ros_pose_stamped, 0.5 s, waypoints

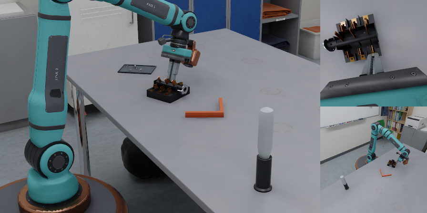R 539 -234 44, -35 7 -94, 18 98 1, 7. Base. Camera -1161 -1178 764, 79 47 -40, 49 -87 -3
pose: {position: {x: 0.5394, y: -0.2337, z: 0.0444}, orientation: {x: -0.089, y: -0.980, z: -0.019, w: 0.179}}
gripper: {position: 0.0069}
base: {forward: 0.0000, left: 0.0000, turn_left: 0.000}

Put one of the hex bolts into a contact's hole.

pose: {position: {x: 0.5390, y: -0.2321, z: 0.0422}, orientation: {x: -0.089, y: -0.980, z: -0.019, w: 0.178}}
gripper: {position: 0.0056}
base: {forward: 0.0001, left: 0.0003, turn_left: 0.000}
